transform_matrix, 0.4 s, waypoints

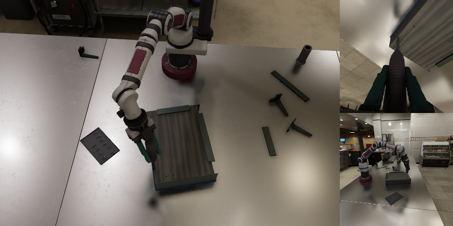R 578 -54 216, 29 31 -91, -72 70 0, 32. Camera 981 36 1108, -54 -5 -84, -8 100 0
matrix: -0.632 -0.718 0.293 0.578 -0.648 0.697 0.308 -0.054 -0.425 0.005 -0.905 0.216; gripper: 0.032

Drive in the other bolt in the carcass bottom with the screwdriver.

matrix: -0.626 -0.724 0.291 0.578 -0.653 0.690 0.312 -0.054 -0.427 0.006 -0.904 0.212; gripper: 0.000
